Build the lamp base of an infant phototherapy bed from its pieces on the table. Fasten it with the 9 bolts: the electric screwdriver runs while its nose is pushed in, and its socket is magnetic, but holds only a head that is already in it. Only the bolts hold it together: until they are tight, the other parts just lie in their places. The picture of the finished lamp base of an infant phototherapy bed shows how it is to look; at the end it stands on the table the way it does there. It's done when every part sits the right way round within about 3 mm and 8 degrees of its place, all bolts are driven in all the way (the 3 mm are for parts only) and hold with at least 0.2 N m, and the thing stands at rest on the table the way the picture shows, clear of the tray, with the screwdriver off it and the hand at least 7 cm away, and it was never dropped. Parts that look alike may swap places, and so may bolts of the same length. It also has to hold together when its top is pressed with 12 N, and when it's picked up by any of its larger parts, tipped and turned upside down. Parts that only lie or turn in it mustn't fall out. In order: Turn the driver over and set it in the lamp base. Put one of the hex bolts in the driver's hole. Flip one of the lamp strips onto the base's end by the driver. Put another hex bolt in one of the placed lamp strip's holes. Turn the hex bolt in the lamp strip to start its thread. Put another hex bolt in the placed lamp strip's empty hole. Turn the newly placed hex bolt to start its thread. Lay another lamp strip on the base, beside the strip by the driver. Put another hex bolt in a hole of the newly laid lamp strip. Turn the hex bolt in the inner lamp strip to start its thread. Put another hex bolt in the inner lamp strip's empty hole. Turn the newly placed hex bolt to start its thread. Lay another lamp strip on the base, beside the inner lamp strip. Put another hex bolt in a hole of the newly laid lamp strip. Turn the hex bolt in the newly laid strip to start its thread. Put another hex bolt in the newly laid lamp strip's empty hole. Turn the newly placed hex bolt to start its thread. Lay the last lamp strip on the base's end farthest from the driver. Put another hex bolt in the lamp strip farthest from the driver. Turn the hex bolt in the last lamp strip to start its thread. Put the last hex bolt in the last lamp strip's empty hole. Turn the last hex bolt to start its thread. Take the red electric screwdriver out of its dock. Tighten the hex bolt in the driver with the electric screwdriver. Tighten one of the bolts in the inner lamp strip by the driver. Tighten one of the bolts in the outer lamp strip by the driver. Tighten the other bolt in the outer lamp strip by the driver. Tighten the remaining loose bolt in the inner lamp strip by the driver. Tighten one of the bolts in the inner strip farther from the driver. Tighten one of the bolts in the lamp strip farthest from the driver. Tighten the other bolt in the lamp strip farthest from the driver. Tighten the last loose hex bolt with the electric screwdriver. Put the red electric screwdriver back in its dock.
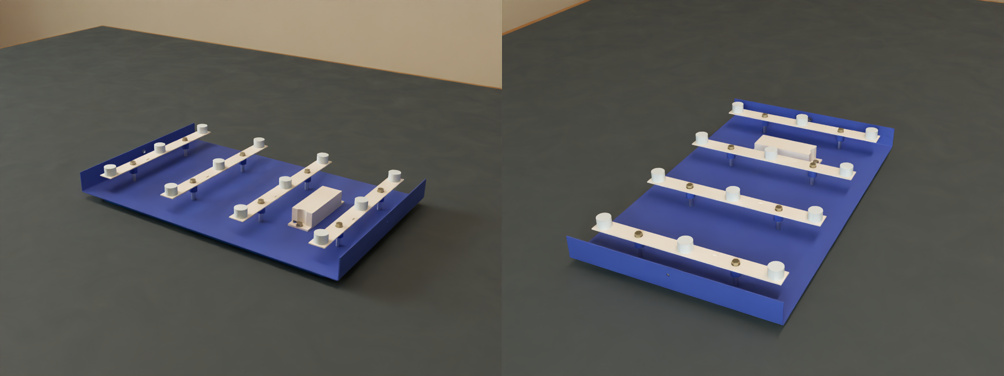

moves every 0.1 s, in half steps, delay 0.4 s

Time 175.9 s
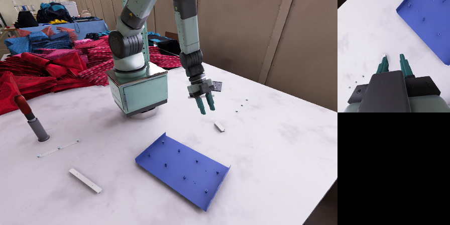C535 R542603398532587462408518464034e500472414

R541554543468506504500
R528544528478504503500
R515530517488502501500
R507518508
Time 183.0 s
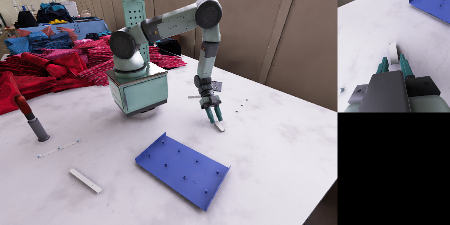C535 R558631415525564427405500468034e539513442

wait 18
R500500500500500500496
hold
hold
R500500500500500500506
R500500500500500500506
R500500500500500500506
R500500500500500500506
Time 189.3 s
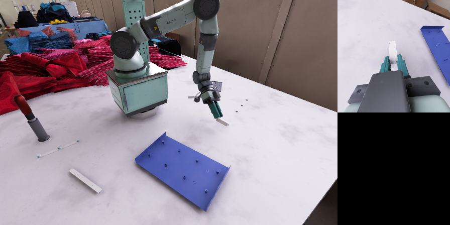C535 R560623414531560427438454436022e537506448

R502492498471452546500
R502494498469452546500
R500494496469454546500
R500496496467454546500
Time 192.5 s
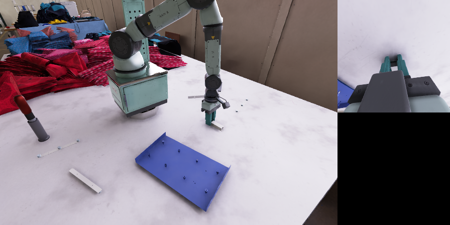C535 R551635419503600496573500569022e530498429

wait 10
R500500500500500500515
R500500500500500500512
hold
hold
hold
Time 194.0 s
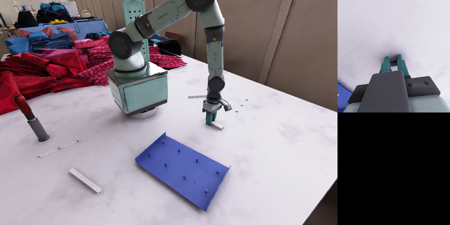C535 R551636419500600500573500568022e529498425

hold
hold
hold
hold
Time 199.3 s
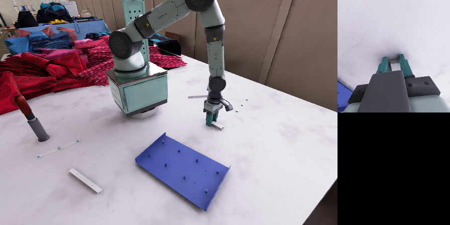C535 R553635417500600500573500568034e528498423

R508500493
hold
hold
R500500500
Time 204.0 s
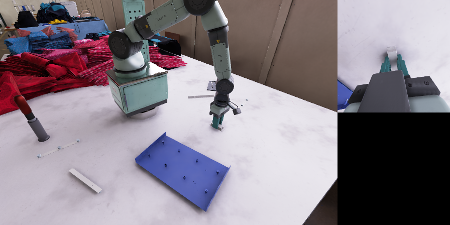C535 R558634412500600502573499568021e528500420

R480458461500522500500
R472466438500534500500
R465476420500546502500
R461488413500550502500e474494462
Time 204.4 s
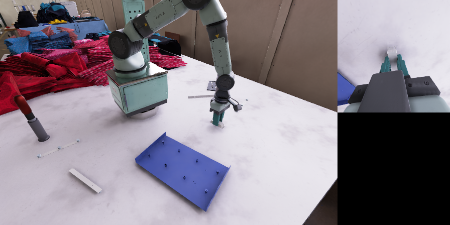C535 R557629411500600502574499567021e525495420

R463492412500552500500
R462492407500552500500
R460494407500554500500
R458498407500554500500
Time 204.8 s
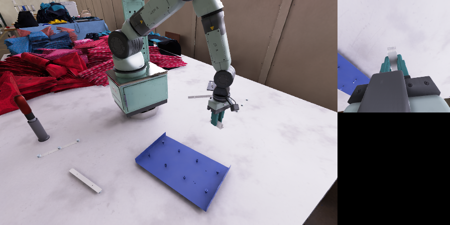C535 R552622400500600502587499549021e519490414

R460504409500552500500e482514463
R456508407500552502500
R458512407498554502500
R458512405498554500500
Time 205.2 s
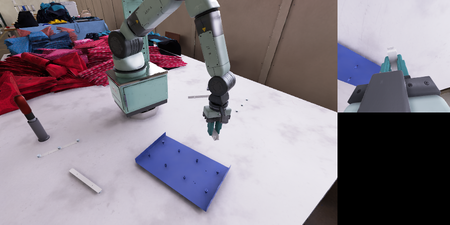C535 R543620379501600502600499508021e512490403

R458514409500552500500
R461518415500546500500
R468524430500538500500
R477528450500528500500
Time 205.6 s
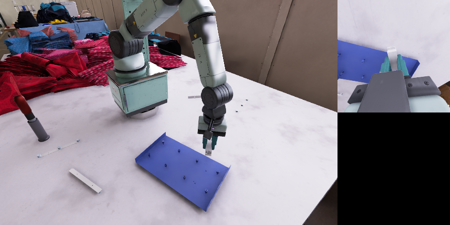C535 R536621363500600502597500476021e510494397

R486526471498516500500
R493522488498506500500
R498514498
hold
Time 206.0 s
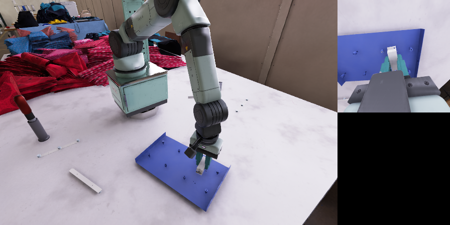C535 R528625345501600502584500445021e506501388

hold
hold
hold
hold
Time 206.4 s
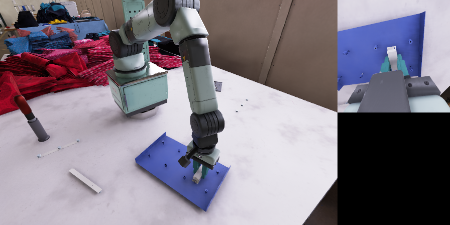C535 R526630341501600501579500439021e506505385

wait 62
R500502500500502500500
R500506500
R500506498
R500506498
R500504500
R500506500
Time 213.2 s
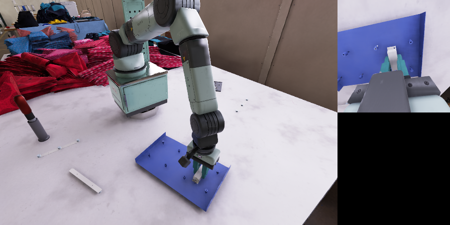C535 R526630342501600501579500439021e506505385

hold
R500504500
R500502500
hold
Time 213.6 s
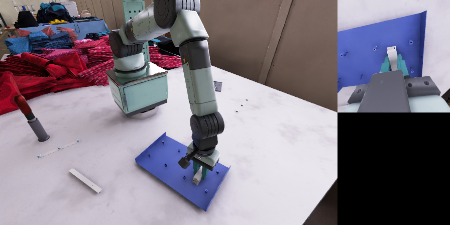C535 R526631341501600501579500439021e506506385

R500502500
R500504500
hold
hold
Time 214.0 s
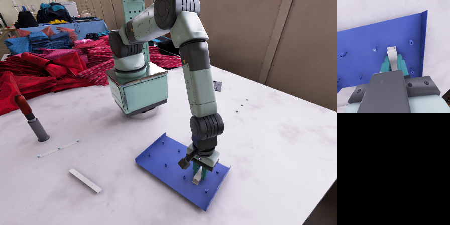C535 R526632341501600501579500439021e506507385

R500500500
hold
hold
hold
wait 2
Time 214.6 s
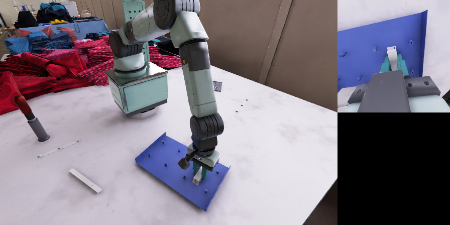C535 R526632341501600501579500439021e506507384

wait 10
R500500500500500500514
R500500500500500500509
hold
hold
hold
hold
hold
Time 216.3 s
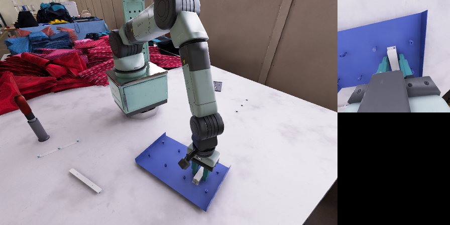C535 R526632341501600501579500439032e506507384

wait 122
R500496498
R500488498
R500474500
R500464506
R503456518498504500500
R508456535494506502500
R516464557488510503500
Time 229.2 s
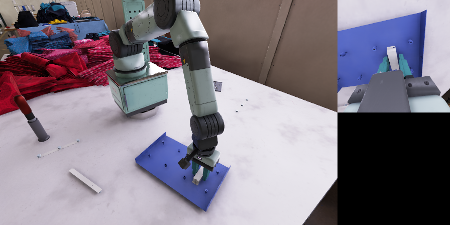C535 R526631341501600501579500439030e506506385

R521478575486514503500
R522486592484518503500
R522488598484520503480
R524492600486518501500
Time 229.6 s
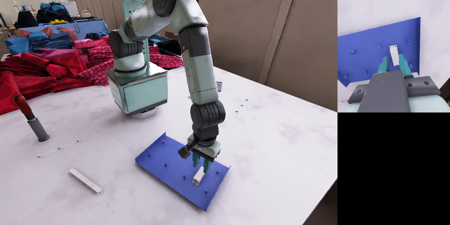C535 R526623345501600499577498437030e506498390

R524492600486518501500
R524492602486518499500
R524494602488518499500
R524496602490518497500
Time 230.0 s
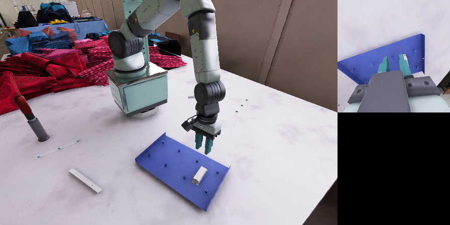C535 R531619362498599488570492429030e514490407

R527498608492518496500
R526500604494518494500
R529500608495518488500
R532498604497516482500
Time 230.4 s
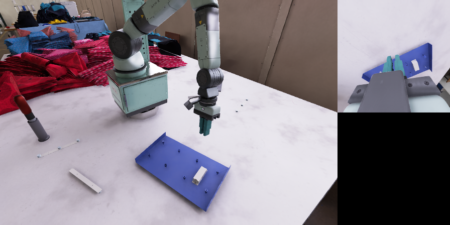C535 R535617383497598479560485421010e523487428

R534496604499516478500
R534498604502514474500
R534502602504514472500
R533504606508514470500e488486495
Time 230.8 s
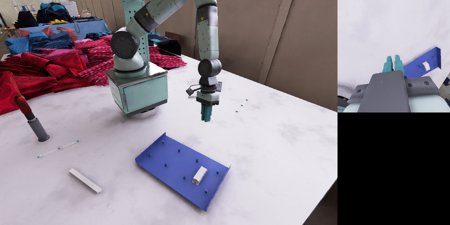C535 R542617407500597474546477415010e525486454

R532506604510514473500e497494482
R533506606510514471500
R534506602512512473500
R533506606514508471500
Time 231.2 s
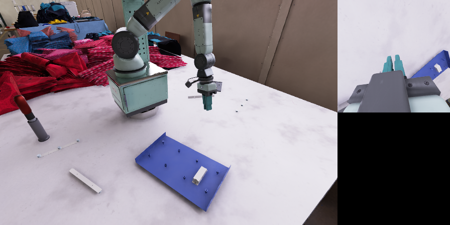C535 R548617426514596474534471411010e522483460

R535506606514506471500
R535510610514502471500
R533512608514498473500
R531512608514496475500
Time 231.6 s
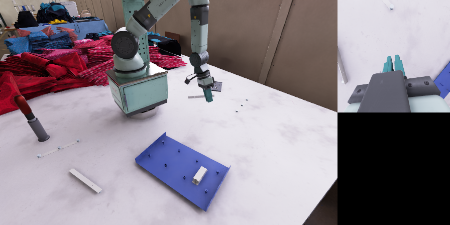C535 R555618450532592479518473405010e523484458

R531512612514494473500
R533512610516494473500
R533512608516494473500
R533510608518492471500
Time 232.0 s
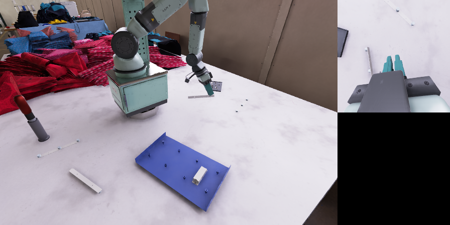C535 R561620470548587486512478403010e527489461

R531510608518492471500
R531514608518492471500e517568541
R530516604518492473500
R523518584515494477500
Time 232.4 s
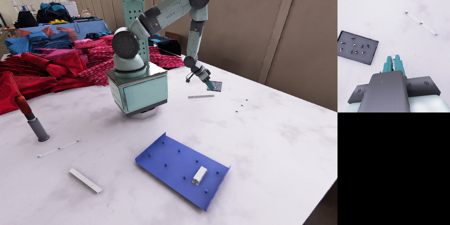C535 R569622495565576498512487402010e532502472

R516518561511496483500
R508518535507496488500
R505514514
R502508504
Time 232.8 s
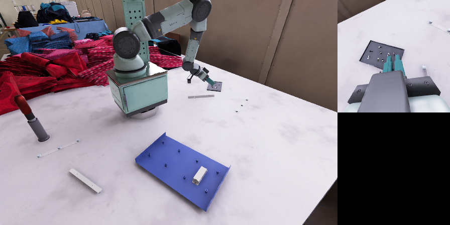C535 R574625515577563509515496401010e534512479

hold
hold
hold
hold
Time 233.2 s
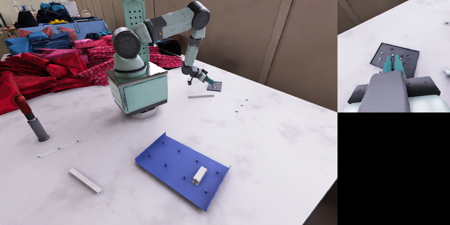C535 R576628524582555515517500402010e535521484

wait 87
R502504500
R504508498
R502510496
R502510496
R500510498
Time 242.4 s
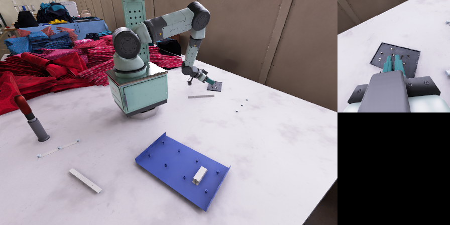C535 R576628523582555515518500402010e535521484

R500508500
R500508502
R502508502
hold
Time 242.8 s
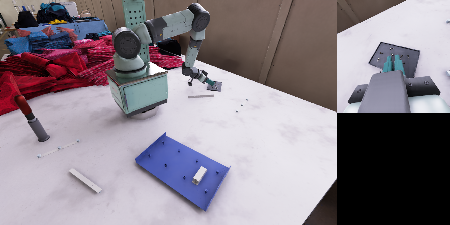C535 R577630523582555515517500402010e535523484

hold
hold
hold
hold
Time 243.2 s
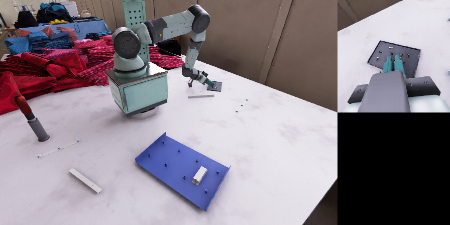C535 R577632523582555515518500402010e535524484

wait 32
R500500500500500500497
R500500500500500500497
R500500500500500500497
R500500500500500500497
hold
hold
hold
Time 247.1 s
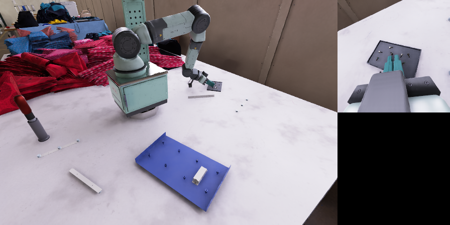C535 R577632523582555515518500402007e535524484

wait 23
R500496500
R498488498
R498476498
R497466492502502502500
R493464478508504504500
R487464459514508507500
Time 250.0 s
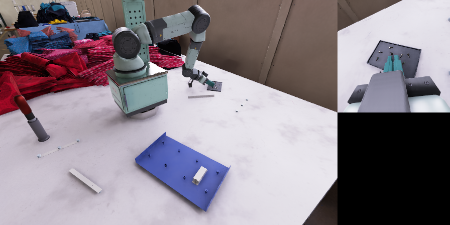C535 R577632523582555515518500402006e535524484

R480472435517514511500
R477478420523518515500
R476486406527520518500
R472488400527520518500
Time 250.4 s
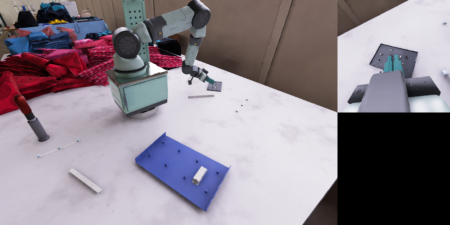C535 R576626521582556515516503401006e535518481

R470490400527522518500
R472490400527522518500
R470494398527524518500
R470494398525524518500
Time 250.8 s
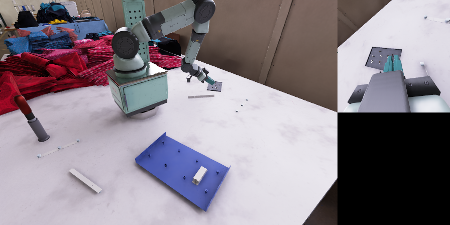C535 R572621505577562515504519402006e537510466

R468494400525524518500
R468492400525524518500
R468496400523526517500
R468496398523526517500
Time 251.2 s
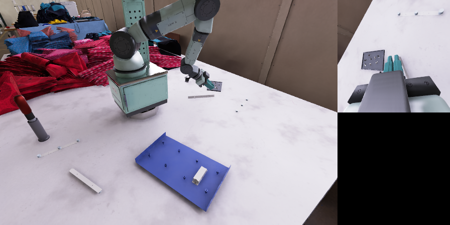C535 R565619482571569515482538409006e535504438

R470498402523526517500
R470498400523526519500
R470498400521526519500
R468498398521528519500
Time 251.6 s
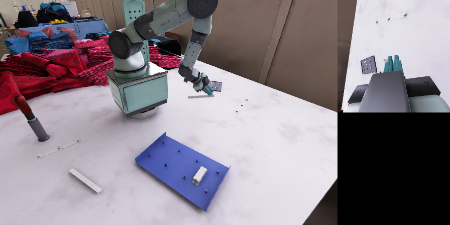C535 R559618464565574516464549420006e528500420

R468500400521528517500
R468500402519528517500
R468502400519530519500
R470500402517530519500
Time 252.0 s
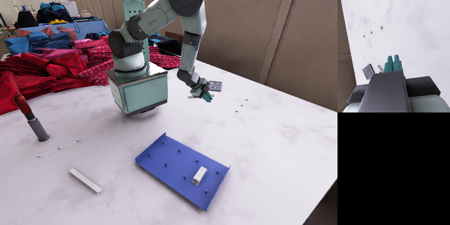C535 R553617443558580517444554437006e514496400

R470500402517530519500
R468502400517530519500
R470504400517530519500
R468506398515532519500
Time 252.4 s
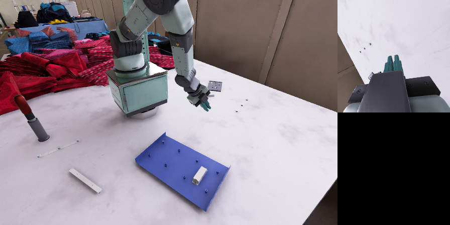C535 R546617423551584517426553458006e496494385

R468506402515532519500
R466508400513532519500
R468508404513532519500
R468510402511532519500
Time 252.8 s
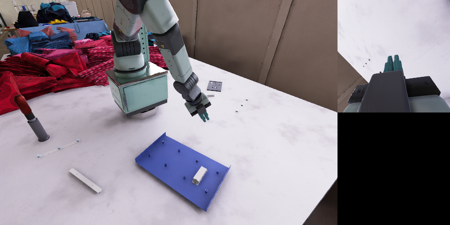C535 R540618400542589517412544484006e479492377

R470512402511532519500
R472512402511532519500
R472512402509532519500
R470512402509532519500
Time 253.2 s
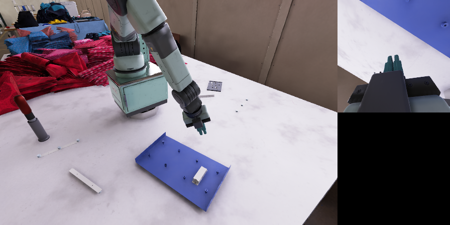C535 R533619382534592517406534507006e475493375

R470512402507534518500
R472512404507534518500
R472516408505530518500
R475520420505526516500
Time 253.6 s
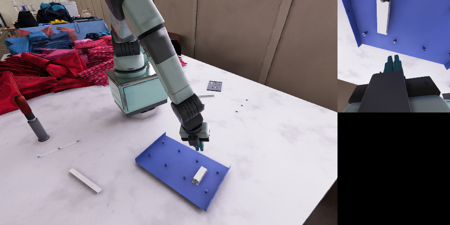C535 R527622359525595518407518533006e476498373

R480524441503520510500
R486526461502514506500
R493524482
R500518494500502502500
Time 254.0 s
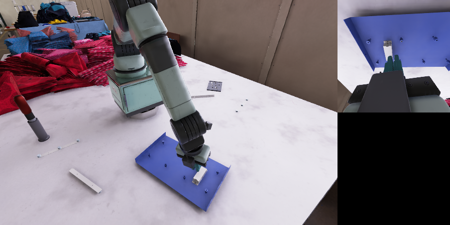C535 R521624341517597518415506552006e480504371

R500510500
hold
hold
hold
